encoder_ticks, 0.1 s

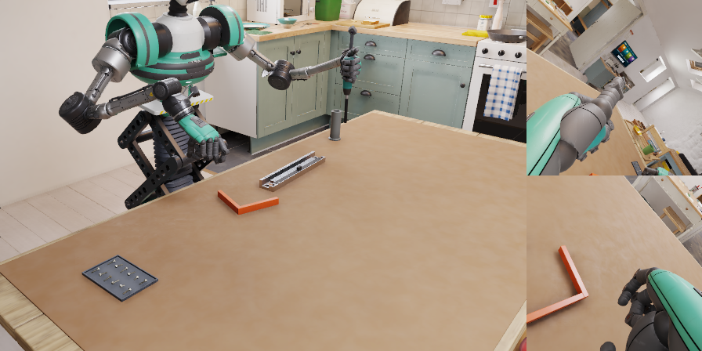R joints 25 53 -7 109 55 -75 5, 525 -325 143, 0 -1 -100, 96 27 0, 29, tips 16 16 107, 16 77 108, 6 44 74, -10 40 66, -21 39 59. L joints 39 40 -6 85 119 -65 26, 570 209 336, -18 -98 0, -98 18 0, 0, tips 64 -96 79, 22 -53 86, 5 -50 86, -12 -49 85, -30 -57 82. Torso joints 234. Base. Camera 1441 -1165 658, -59 69 -41, 76 65 1
2328,2652,1971,3288,2679,1195,2100,29,16,16,107,16,77,108,6,44,74,-10,40,66,-21,39,59,2490,2502,1980,3012,3402,1314,2343,0,64,-96,79,22,-53,86,5,-50,86,-12,-49,85,-30,-57,82,234,0,0,2048

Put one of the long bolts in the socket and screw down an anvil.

2328,2652,1972,3290,2679,1194,2101,29,15,16,107,16,77,108,6,44,74,-10,40,66,-21,39,59,2490,2504,1981,3014,3401,1313,2342,0,64,-96,80,22,-53,83,5,-50,83,-12,-48,83,-30,-57,82,234,22,-57,2046
